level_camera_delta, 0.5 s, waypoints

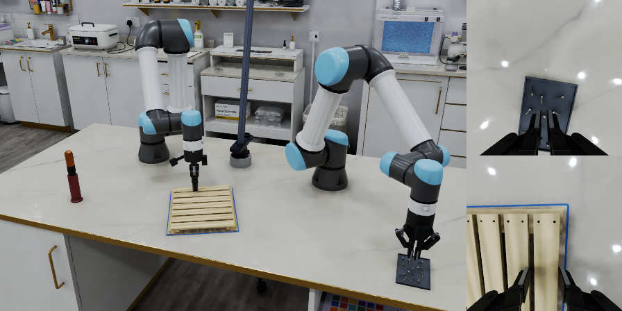R -168 862 1642, 1 99 -14, -8 14 99, 42. L 538 849 1150, -1 100 -1, 98 0 -20, 8. Camera 905, -1 41 91, 100 2 0

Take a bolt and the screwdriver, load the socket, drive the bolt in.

R500492503500501500511 L500500500500500500501
